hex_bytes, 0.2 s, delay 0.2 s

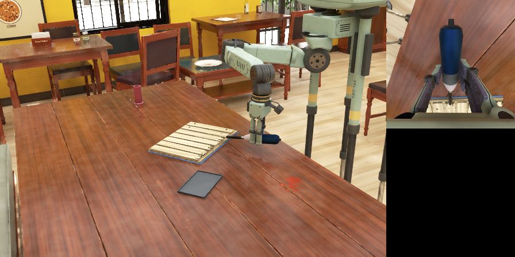R 214 632 1377, -4 100 1, -55 -1 -84, 37. Base. Camera 690, -2 39 92, 100 5 0

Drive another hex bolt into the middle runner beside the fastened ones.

8117FD8248097EA7F5D5C800800800
